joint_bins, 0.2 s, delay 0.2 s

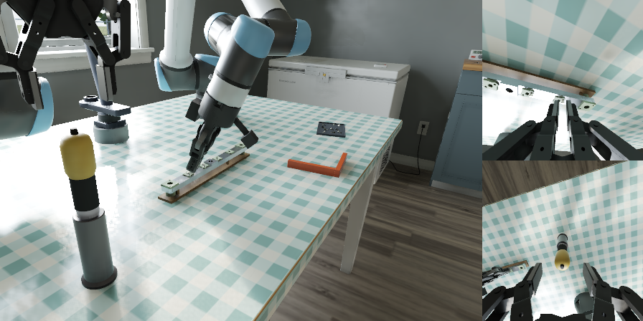R joints -14 -8 108 100 90 1, 508 -393 276, -1 0 -100, -26 -97 0, 63. L joints 35 32 91 109 70 -125, 424 -100 72, -37 -15 -92, 38 -93 0, 11. Camera 843 -585 342, -49 78 -39, 84 54 3

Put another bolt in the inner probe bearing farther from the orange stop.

128 128 128 128 128 128 187 115 118 142 126 125 163 34
